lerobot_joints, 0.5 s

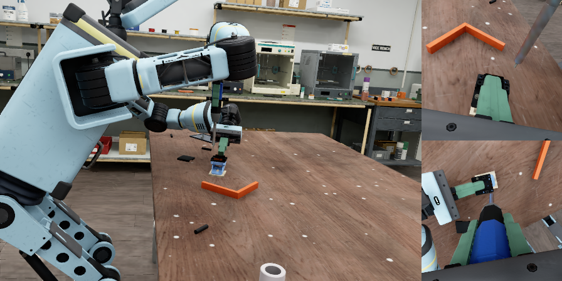R joints 136 17 -83 97 -75 99 -68, 461 -27 252, 0 0 -100, -50 -87 0, 33. L joints 82 15 -48 74 -75 89 -75, 499 -16 79, -45 -76 -48, -86 51 0, 0. Torso joints 350. Base. Camera 6 -1199 422, 35 91 -23, 94 -34 7
{"right_j1.pos": 135.5, "right_j2.pos": 17.0, "right_j3.pos": -83.5, "right_j4.pos": 96.9, "right_j5.pos": -74.9, "right_j6.pos": 98.7, "right_j7.pos": -68.0, "right_grip.pos": 30, "left_j1.pos": 82.3, "left_j2.pos": 15.1, "left_j3.pos": -47.8, "left_j4.pos": 73.8, "left_j5.pos": -75.1, "left_j6.pos": 88.6, "left_j7.pos": -74.8, "left_grip.pos": 0, "t1.pos": 350.0, "forward.pos": 0.0, "left.pos": 0.0, "turn_left.pos": 0.0}

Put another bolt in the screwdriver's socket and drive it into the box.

{"right_j1.pos": 133.0, "right_j2.pos": 17.6, "right_j3.pos": -84.9, "right_j4.pos": 99.0, "right_j5.pos": -77.4, "right_j6.pos": 96.7, "right_j7.pos": -67.1, "right_grip.pos": 1, "left_j1.pos": 81.5, "left_j2.pos": 14.9, "left_j3.pos": -48.8, "left_j4.pos": 73.1, "left_j5.pos": -76.5, "left_j6.pos": 87.8, "left_j7.pos": -76.4, "left_grip.pos": 0, "t1.pos": 350.0, "forward.pos": 0.0, "left.pos": 0.0, "turn_left.pos": 0.0}
